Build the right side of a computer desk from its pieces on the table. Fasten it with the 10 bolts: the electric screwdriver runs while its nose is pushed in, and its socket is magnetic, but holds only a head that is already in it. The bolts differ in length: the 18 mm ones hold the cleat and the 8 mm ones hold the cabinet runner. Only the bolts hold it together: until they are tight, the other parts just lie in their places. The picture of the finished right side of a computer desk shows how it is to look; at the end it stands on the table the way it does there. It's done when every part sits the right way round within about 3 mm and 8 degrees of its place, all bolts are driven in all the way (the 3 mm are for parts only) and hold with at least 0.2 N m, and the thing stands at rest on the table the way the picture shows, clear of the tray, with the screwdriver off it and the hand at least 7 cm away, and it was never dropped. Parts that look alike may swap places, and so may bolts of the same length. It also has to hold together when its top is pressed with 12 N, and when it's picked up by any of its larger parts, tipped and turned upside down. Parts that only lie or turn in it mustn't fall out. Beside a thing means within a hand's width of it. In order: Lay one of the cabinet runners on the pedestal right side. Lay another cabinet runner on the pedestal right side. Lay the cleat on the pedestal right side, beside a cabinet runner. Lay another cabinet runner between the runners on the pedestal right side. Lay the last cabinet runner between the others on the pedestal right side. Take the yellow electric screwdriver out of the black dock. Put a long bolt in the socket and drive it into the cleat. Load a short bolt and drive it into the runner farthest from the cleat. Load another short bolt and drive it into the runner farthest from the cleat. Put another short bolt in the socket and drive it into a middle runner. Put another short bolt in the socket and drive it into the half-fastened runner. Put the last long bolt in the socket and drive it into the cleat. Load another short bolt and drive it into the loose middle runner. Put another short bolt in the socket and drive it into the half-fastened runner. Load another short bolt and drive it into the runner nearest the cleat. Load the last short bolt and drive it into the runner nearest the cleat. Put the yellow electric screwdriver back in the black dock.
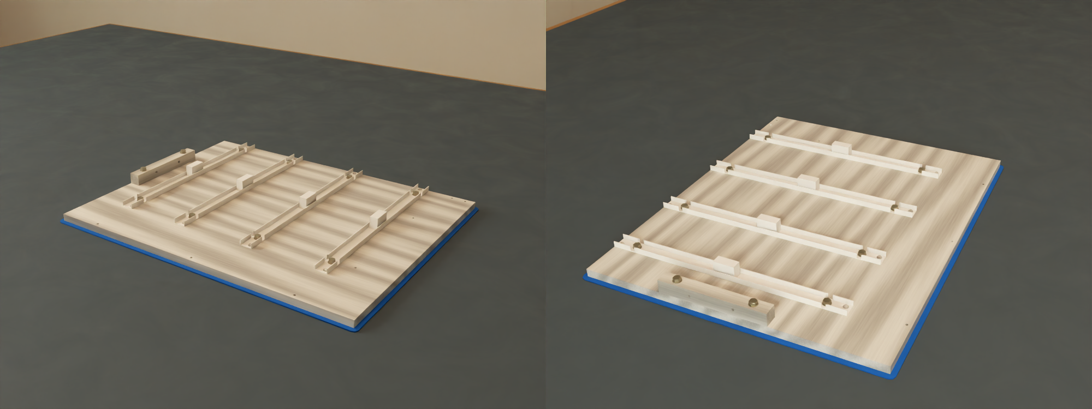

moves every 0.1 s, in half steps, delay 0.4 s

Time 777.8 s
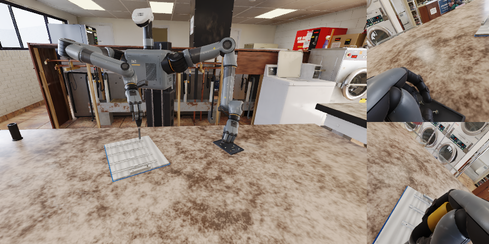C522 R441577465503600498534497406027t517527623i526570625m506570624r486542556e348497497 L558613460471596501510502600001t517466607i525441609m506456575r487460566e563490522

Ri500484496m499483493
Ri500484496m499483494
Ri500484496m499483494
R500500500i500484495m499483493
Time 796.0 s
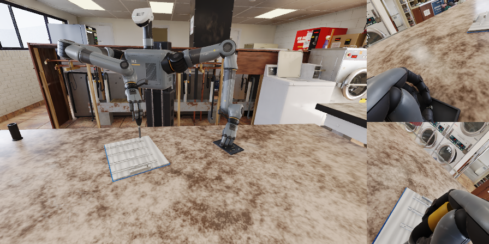C522 R442575465503600497534496406027t517527623i526570625m506570624r486542556e347498497 L556618460471596502516502599002t517467607i525441609m506456575r487460566e563493516

Ri500484495m499482492
Ri500484495m499482492
Ri500484495m499483493
Ri500484495m499483493
Ri500484495m499483493
Ri500484495m499483493 Lt501500501
Ri500484496m499483493
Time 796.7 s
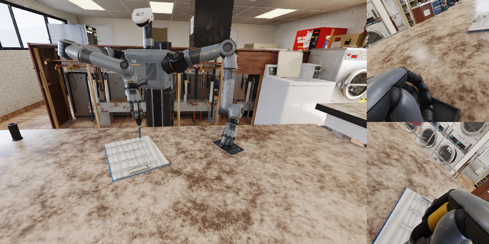C522 R442575465503600497534496406027t517527623i526570624m506570624r486542556e347498497 L556617460471596502516502599002t517467608i525441609m506456575r487460566e563493516

Ri500484496m499483493
Ri500484496m499483493
Ri500484495m499483493
Ri500484495m499483493
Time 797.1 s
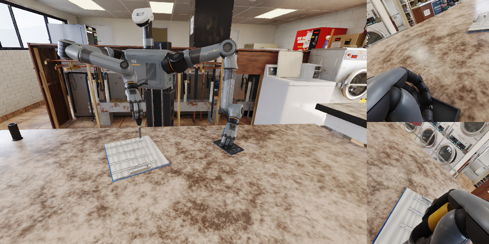C522 R442575465503600497534496406027t517527623i526570624m506570624r486542556e347498497 L556617460471596502516502599002t517467608i525441609m506456575r487460566e563493516

Ri500484495m499483493 Lt499500500
Ri500484496m499483493
Ri500484496m499483493
Ri500484496m499483493
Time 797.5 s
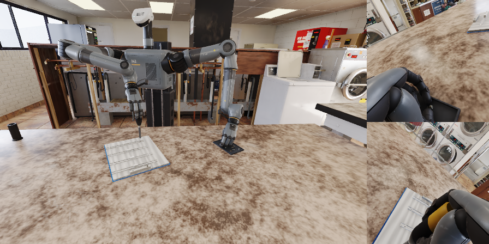C522 R442575465503600497534496406027t517527623i526570624m506570624r486542556e347498497 L556617460471596502516502599002t518466608i525441609m506456575r487460566e563493516

Ri500484495m499483493 Lt500501500
Ri500484495m499483493
Ri500484495m499483493
Rt505534486i500484496m499483493
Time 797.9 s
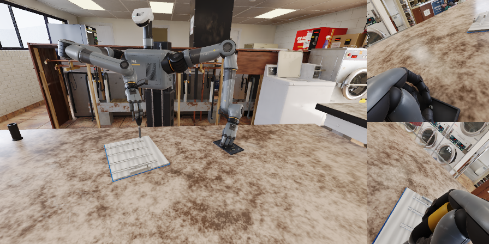C522 R442575465503600497534496406027t517527623i526570624m506570624r486542556e347498497 L556617460471596502516502599001t517466608i525441609m506456575r487460566e563493516

Ri500484496m499483493
Ri500484496m499483493
Ri500483495m499483493
Ri500483495m499483493
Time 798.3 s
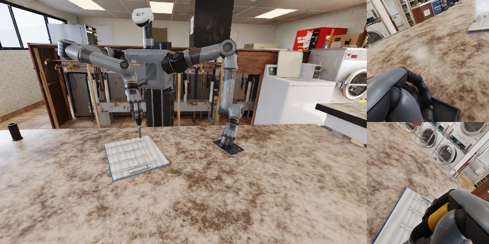C522 R442575465503600497534496406027t517527623i526570624m506570624r486542556e347498497 L556618460471596502516502599002t517467607i525441609m506456575r487460566e563493516

Ri500483495m499483493
Ri500484495m499483493
Rt504534486i500484495m499483493
Ri500484495m499483493
Ri500484496m499483493
Ri500484496m499483493
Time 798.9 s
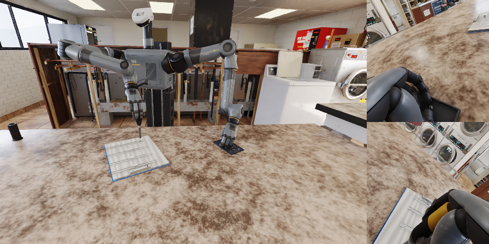C522 R442575465503600497534496406027t517527623i526570624m506570624r486542556e347498497 L556618460471596502516502599002t517467607i525441609m506456575r487460566e563493516

Ri500484496m499483493 Lt499500501
Ri500483495m499483493
Ri500483495m499483493
Ri500483495m499483493
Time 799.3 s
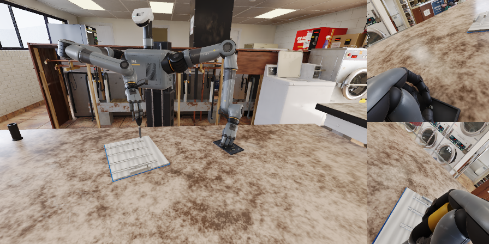C522 R442575465503600497534496406027t517527623i526570624m506570624r486542556e347498497 L556618460471596502516502599002t517467607i525441609m506456575r487460566e563493516

Ri500484495m499483493
Ri500484495m499483493
Ri500484496m499483493
Ri500484496m499483493
Ri500484496m499483493
Ri500483495m499483493 Lt500501500
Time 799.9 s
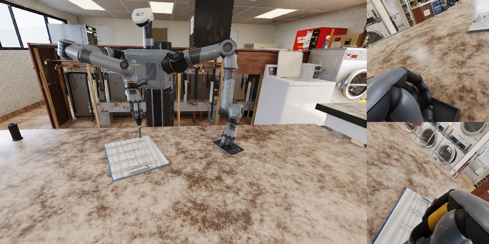C522 R442575465503600497534496406027t517527623i526570624m506570624r486542556e347498497 L556617460471596502516502599001t517466608i525441609m506456575r487460566e563493516

Ri500483495m499483493
Ri500483495m499483493
Ri500484495m499483493
Ri500484495m499483493 L498500499
